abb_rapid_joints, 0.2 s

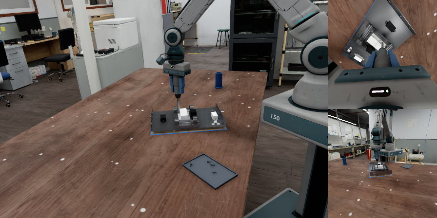R joints 73 36 16 104 -14 42 -66, 311 -442 143, 0 0 -100, 29 -96 0, 34. Torso joints 524. Base. Camera 864 394 497, -45 -80 -40, -85 52 -7
MoveAbsJ [72.8,35.8,16.3,103.9,-14.1,42.2,-65.9], vmax, fine, tool0;
g_MoveTo 34.3;
Set_torso [523.6];
Set_base [0.0,0.0,0.0];

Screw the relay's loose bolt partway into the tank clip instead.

MoveAbsJ [72.5,35.7,16.2,103.7,-14.1,42.6,-65.7], vmax, fine, tool0;
g_MoveTo 0.2;
Set_base [0.0,-0.1,0.0];
